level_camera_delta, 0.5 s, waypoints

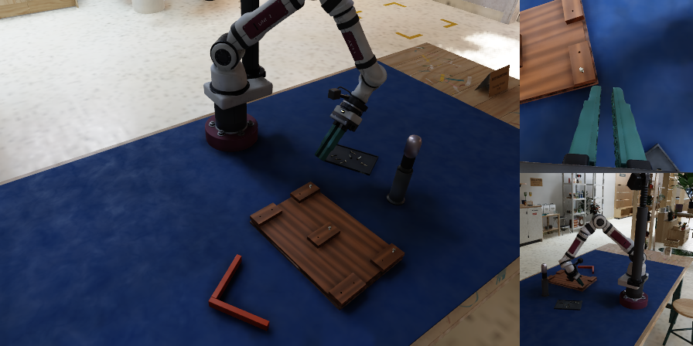R 174 657 847, -52 75 -40, -36 23 90, 12. Camera 741, 0 65 76, 100 -1 0

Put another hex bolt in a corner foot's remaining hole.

R568515540510542447500
